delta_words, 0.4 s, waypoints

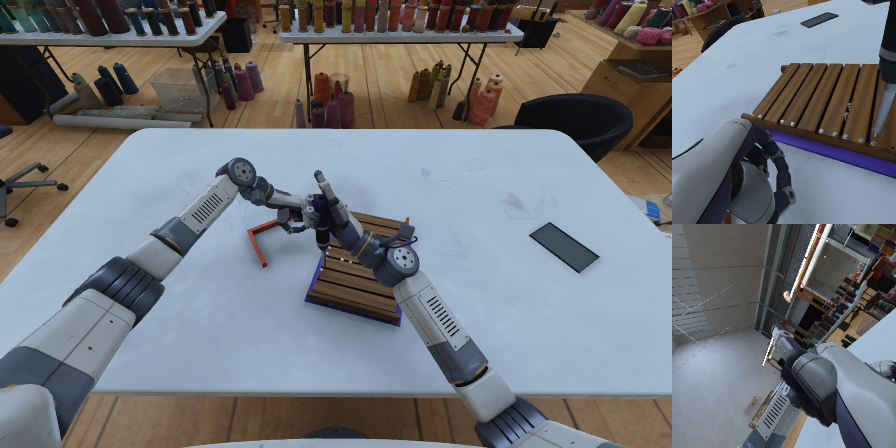R -80 381 357, -95 -26 -18, -14 -19 97, 0, tips 67 95 78, 21 36 76, 5 35 74, -11 33 70, -29 45 71. L -95 593 478, 17 94 -31, -87 0 -48, 0, tips 18 -41 106, 20 -52 107, 7 -45 62, -10 -43 56, -22 -42 51. Base. Head 0 49. Camera 648, 0 76 65, 100 0 0

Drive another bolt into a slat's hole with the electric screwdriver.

R left 13 down 1 near 18 tipaway 0t497500502i500500495m500502492r500503493l500500499 L right 0t501495497i500505498m500500500r500500500l500500500 B500500500 E501500
